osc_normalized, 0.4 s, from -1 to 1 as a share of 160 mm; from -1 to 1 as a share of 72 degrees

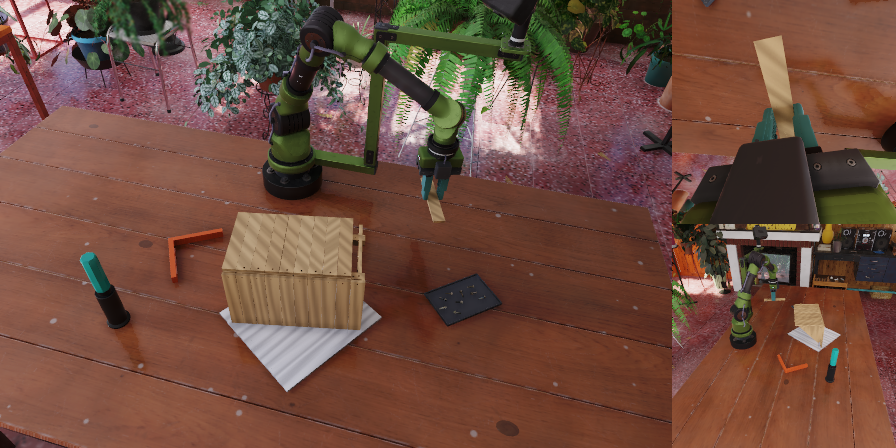R 102 394 134, -1 0 -100, 31 -95 0, 26. Camera 1028 377 887, -70 -17 -70, -25 97 2

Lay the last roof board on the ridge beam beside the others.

[0.375, -0.072, 0.347, -0.001, 0.004, 0.376, 0.59]
